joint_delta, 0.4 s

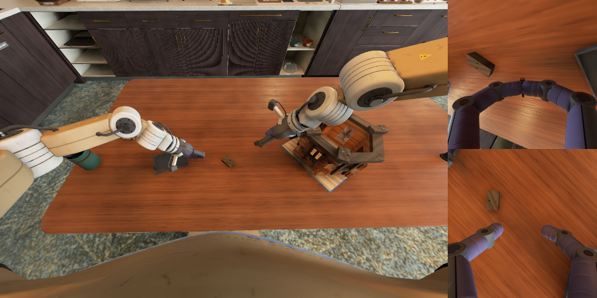R joints 115 32 -126 118 -38 -10 -144, 431 -141 182, 35 35 -87, 71 -71 0, 48, tips 0 -33 146, 0 32 146. L joints 64 33 -80 96 -54 -17 35, 427 105 56, 21 -46 -86, 27 88 -40, 0, tips 0 7 129, 0 -6 130. Torso joints 499. Base. Head 0 55. Camera 94 0 598, 57 0 -82, 0 -100 0

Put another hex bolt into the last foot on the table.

R500499500499500500501501t500500500i500501500 L422482574491544482730500t500496498i500506497 B500500500 E500500
